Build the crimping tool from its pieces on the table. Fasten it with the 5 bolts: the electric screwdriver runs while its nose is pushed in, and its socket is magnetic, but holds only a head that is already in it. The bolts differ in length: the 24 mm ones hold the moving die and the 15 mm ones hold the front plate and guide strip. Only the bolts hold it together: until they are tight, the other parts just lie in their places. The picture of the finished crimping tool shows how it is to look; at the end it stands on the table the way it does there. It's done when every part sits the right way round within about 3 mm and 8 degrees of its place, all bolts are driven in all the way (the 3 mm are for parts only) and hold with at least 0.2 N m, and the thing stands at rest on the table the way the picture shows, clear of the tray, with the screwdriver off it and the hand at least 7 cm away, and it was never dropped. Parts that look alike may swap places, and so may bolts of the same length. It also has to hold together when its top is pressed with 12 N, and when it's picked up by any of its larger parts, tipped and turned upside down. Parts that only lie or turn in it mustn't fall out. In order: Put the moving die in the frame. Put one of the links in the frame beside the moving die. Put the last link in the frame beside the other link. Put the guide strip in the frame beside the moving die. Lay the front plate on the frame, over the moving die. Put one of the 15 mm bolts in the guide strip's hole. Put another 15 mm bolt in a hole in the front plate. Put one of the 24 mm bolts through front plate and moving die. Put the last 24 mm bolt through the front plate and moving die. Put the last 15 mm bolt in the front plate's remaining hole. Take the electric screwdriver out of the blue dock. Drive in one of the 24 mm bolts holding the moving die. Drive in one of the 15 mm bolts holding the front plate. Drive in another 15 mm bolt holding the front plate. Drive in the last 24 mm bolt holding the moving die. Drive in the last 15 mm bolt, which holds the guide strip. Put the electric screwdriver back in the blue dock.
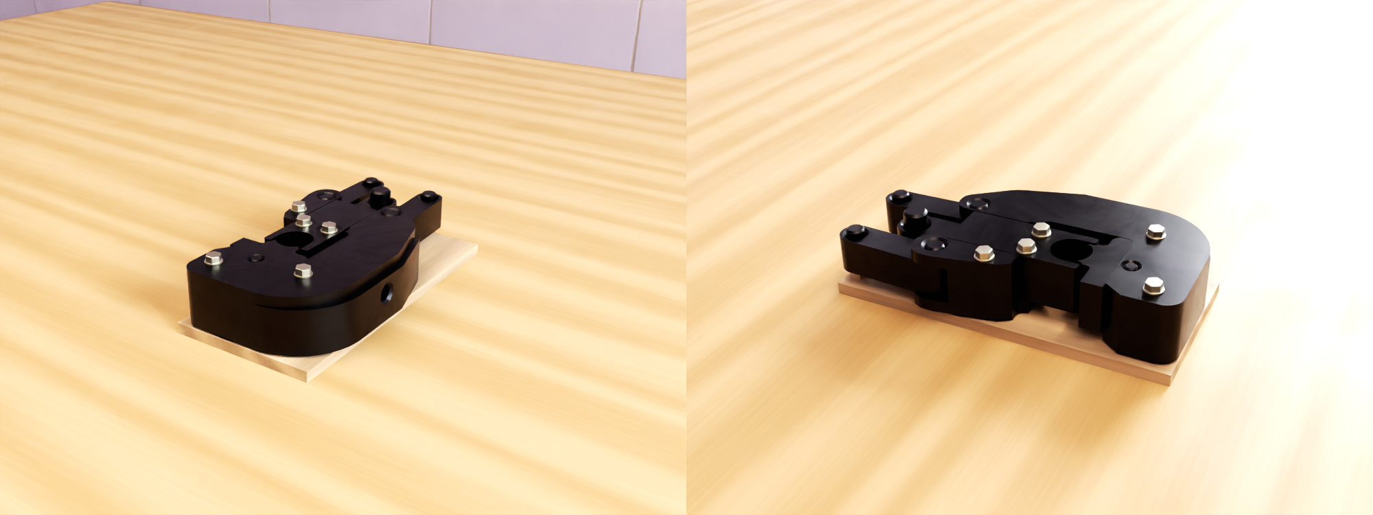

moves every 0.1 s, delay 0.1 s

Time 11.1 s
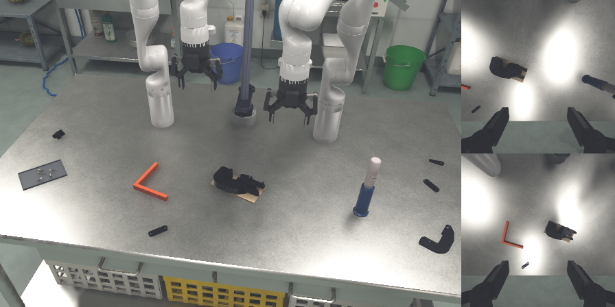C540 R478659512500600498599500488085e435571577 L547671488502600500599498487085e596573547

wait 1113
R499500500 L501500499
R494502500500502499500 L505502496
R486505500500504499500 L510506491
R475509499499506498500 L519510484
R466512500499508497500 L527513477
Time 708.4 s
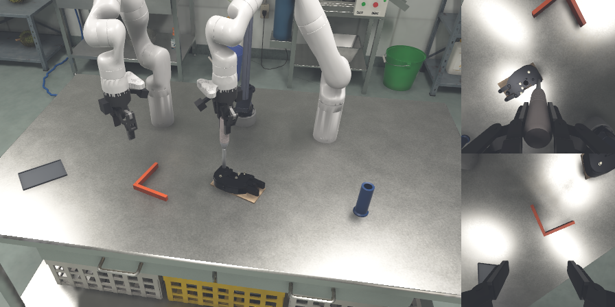C540 R420693504498600499566500425085e415573572 L499694516499600502450498587030e539586577

L499494500
L500489499
L502483497
L506482494
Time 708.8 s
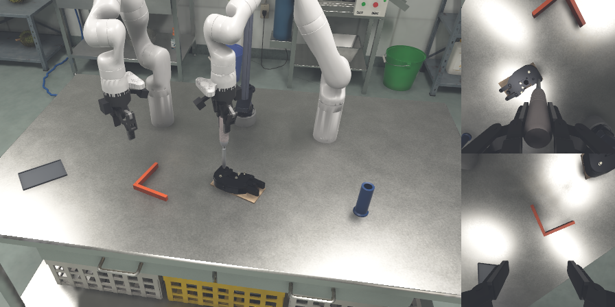C540 R420693504498600499566500425085e415573572 L499691515500600502451498587030e540585576

L512484490
L517484485
L520488484
L521490484
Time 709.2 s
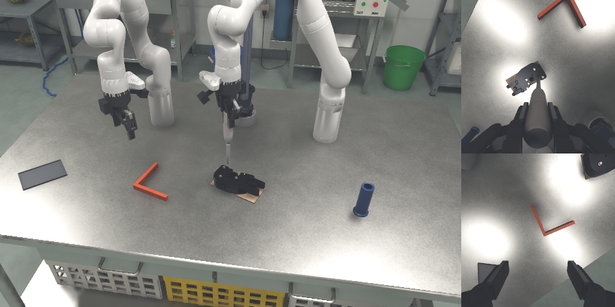C540 R420693504498600499566500425085e415573572 L504684511500600502451498587030e545582573

L518494487e505497495
L512496491
L506498495
L502498498
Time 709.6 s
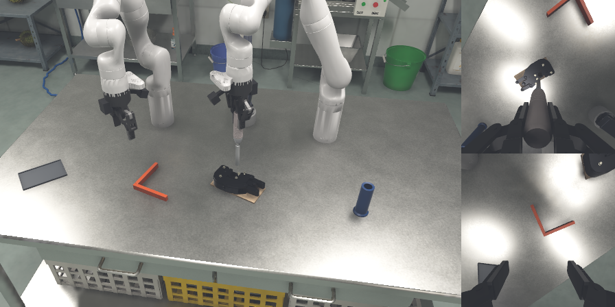C540 R420693504498600499566500425085e415573572 L511682506500600502450498587030e547581572

hold
hold
hold
hold
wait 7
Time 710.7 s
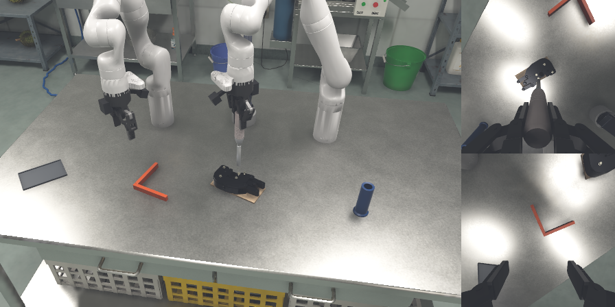C540 R420693504498600499566500425085e415573572 L511682506500600502450498587030e547581572

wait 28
L501500500
L501503500
L501506500
L500511500
L500514500
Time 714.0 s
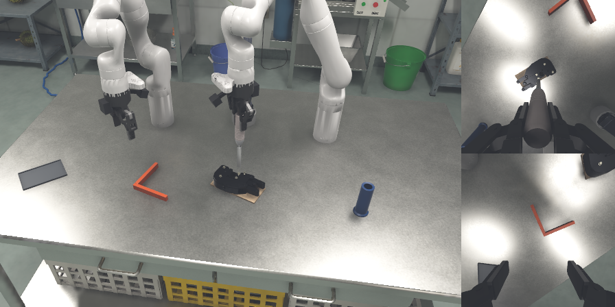C540 R420693504498600499566500425085e415573572 L511685506500600502451498587030e546582571

L500514501
L501511500
L501508500
L500506499
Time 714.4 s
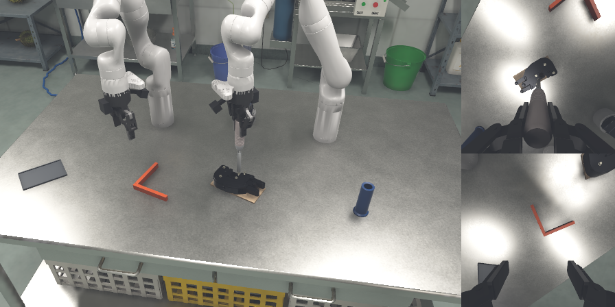C540 R420693504498600499566500425085e415573572 L512690506500600502450498587030e544583571

L499504500
L501504501
L502504502
L502506502
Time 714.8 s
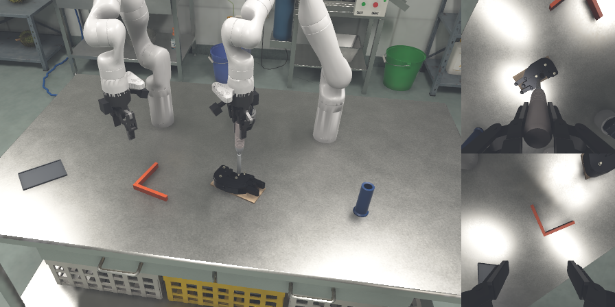C540 R420693504498600499566500425085e415573572 L512691506499600502450498587030e544583571

L502508503
L502508503
L503507502
hold
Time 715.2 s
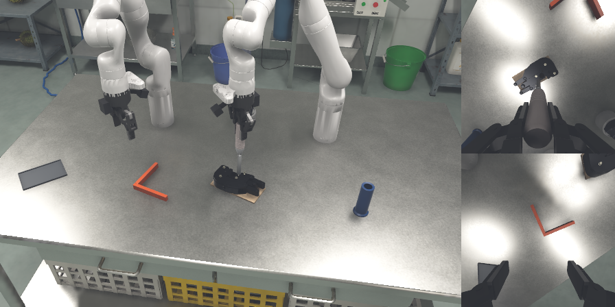C540 R420693504498600499566500425085e415573572 L512692506499600501450498587030e545582571

hold
hold
L501505502
L501506502
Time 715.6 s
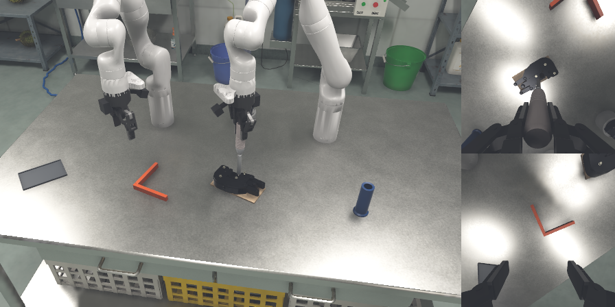C540 R420693504498600499566500425085e415573572 L512692506499600501450498587030e545582571

hold
hold
hold
L501506501
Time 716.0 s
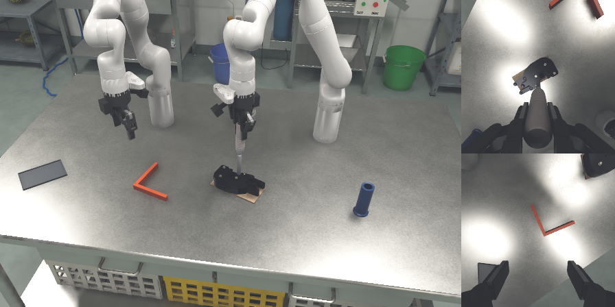C540 R420693504498600499566500425085e415573572 L512693506499600501450498587030e545582571

L501506501
hold
hold
L501505502
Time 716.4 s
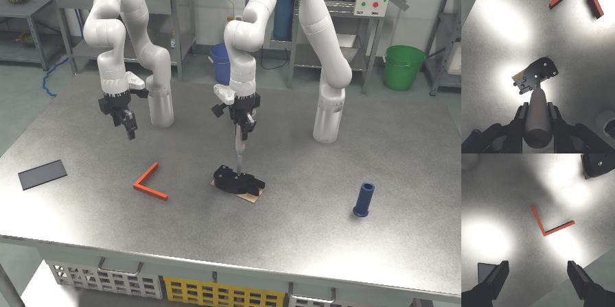C540 R420693504498600499566500425085e415573572 L512693506499600502450498587030e545583571

L502506502
hold
hold
L501506502
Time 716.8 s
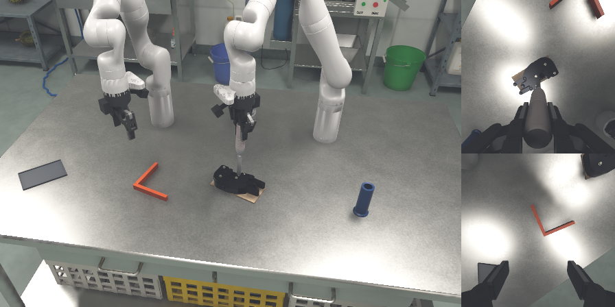C540 R420693504498600499566500425085e415573572 L512693506499600501450498587030e545582571

hold
L501506502
hold
hold
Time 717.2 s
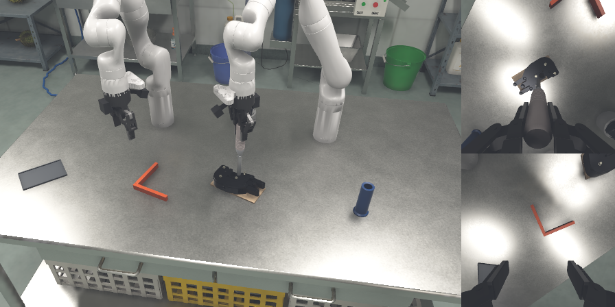C540 R420693504498600499566500425085e415573572 L512694507499600501450498587030e545582571

L501506502
hold
L502506502
L502507502
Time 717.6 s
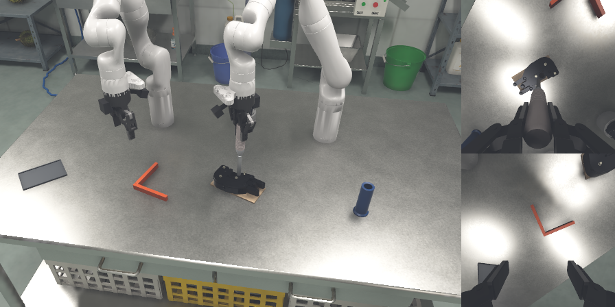C540 R420693504498600499566500425085e415573572 L512694506499600501450498587030e545582571

hold
hold
hold
hold
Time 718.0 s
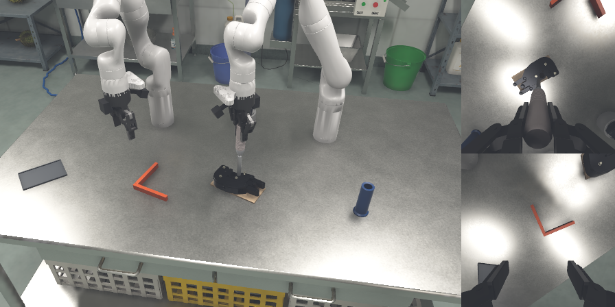C540 R420693504498600499566500425085e415573572 L512694507499600501451499587030e544583571

L502506501
hold
hold
hold
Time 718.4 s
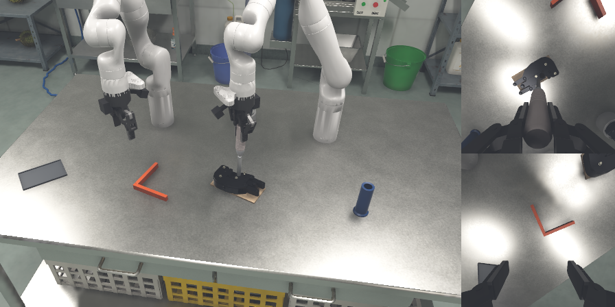C540 R420693504498600499566500425085e415573572 L512694506499600502450498587030e544583571

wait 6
L501505502
L501504501
L500501501e494503502
L499499500
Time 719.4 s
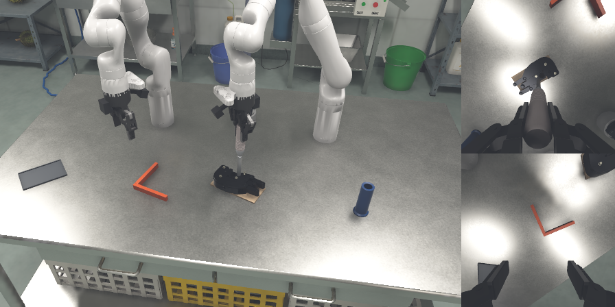C540 R420693504498600499566500425085e415573572 L512694506499600502450498587030e544583571

L498496499
L498492499
L500485499
L503479500
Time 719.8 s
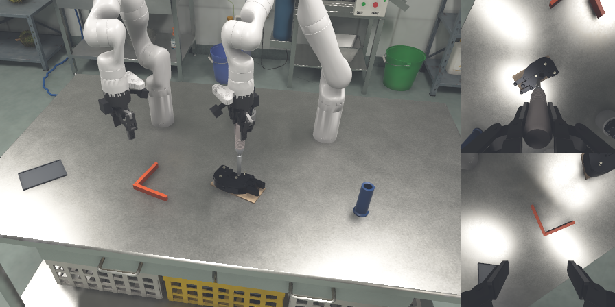C540 R420693504498600499566500425085e415573572 L512691506500600502450498587030e544583571

L506480502
L509482502
L509485502
L508490502
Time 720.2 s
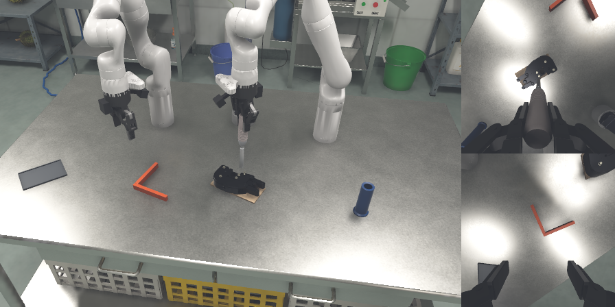C540 R420693504498600499566500425085e415573572 L515683507500600502450498587030e550580572

L505494502
L503497501
hold
hold
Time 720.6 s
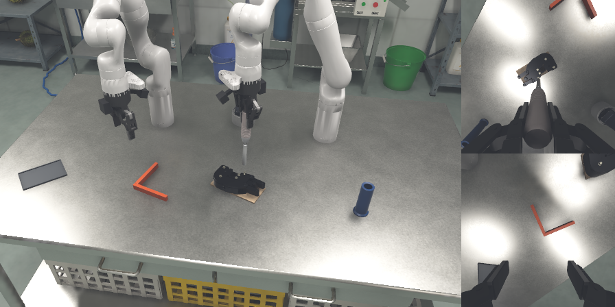C540 R420693504498600499566500425085e415573572 L517682507500600502450498587030e552579573

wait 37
L500500500
L499502501500500499500
L499506501500500498500
L499511501
L499514500500500499500e489505501
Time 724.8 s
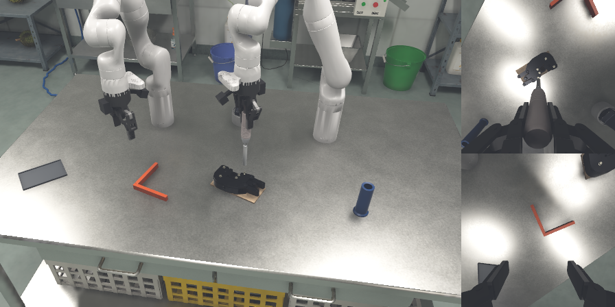C540 R420693504498600499566500425085e415573572 L516684508502600502451499587030e550580573

L500514500
L500512500
L500509499
L499505499
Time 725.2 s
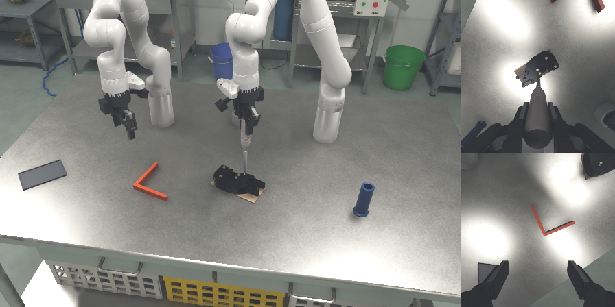C540 R420693504498600499566500425085e415573572 L516690507502600502450499587030e546582572

L500504501
L500504501
L501504501
L501506501
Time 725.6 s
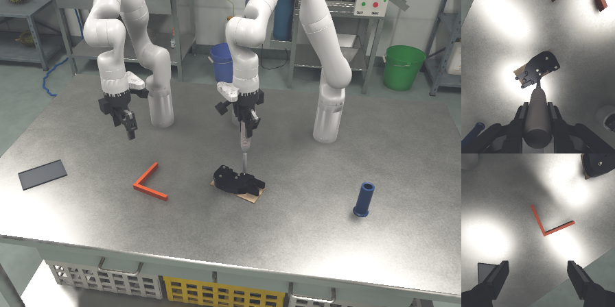C540 R420693504498600499566500425085e415573572 L516691508502600502450499587030e546582572

L502507502
L502507502
hold
L501505501
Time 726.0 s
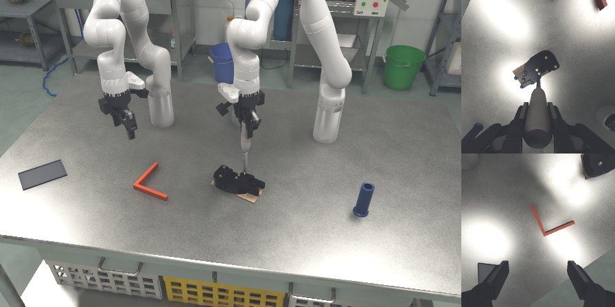C540 R420693504498600499566500425085e415573572 L517692508502600502450499587030e547581572

L501505501
hold
L502505502
L502505502
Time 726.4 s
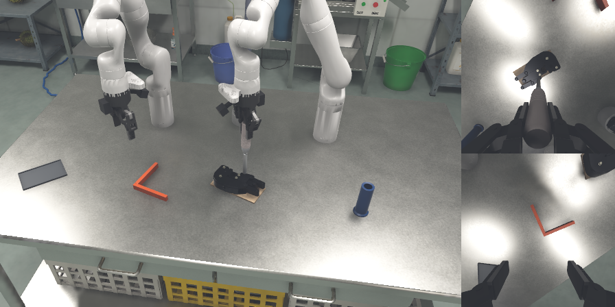C540 R420693504498600499566500425085e415573572 L516693508501600501450499587030e547581572

hold
L501505502
hold
L502506502
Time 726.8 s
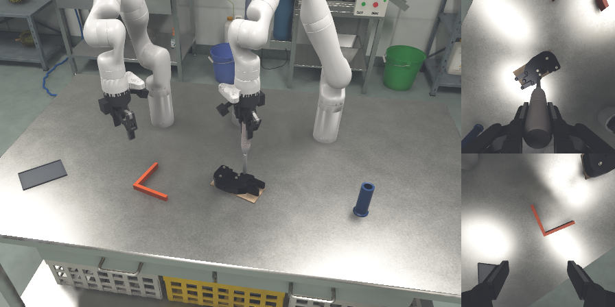C540 R420693504498600499566500425085e415573572 L517693508501600501450499587030e547581573

hold
hold
hold
L502506502
